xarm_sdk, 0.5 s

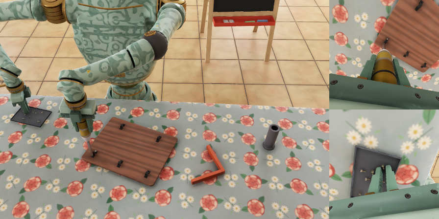R 330 -393 15, 0 0 -100, -96 -29 0, 10. L 560 -40 176, 0 0 -100, 0 100 0, 37. Base. Camera 1279 308 1012, -70 -6 -71, -8 100 -1
right.set_servo_cartesian([330.0, -393.3, 15.0, -179.8, 0.2, -73.3])
right.set_gripper_position(78)
left.set_servo_cartesian([559.9, -39.8, 175.7, 180.0, 0.0, 179.9])
left.set_gripper_position(285)
base.move(0.0, 0.0, 0.0)

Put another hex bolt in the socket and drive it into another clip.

right.set_servo_cartesian([330.3, -392.4, 13.5, -179.9, 0.3, -73.4])
right.set_gripper_position(1)
left.set_servo_cartesian([560.5, -38.9, 176.8, 179.9, -0.1, 179.9])
left.set_gripper_position(208)
base.move(0.0, -0.1, 0.0)
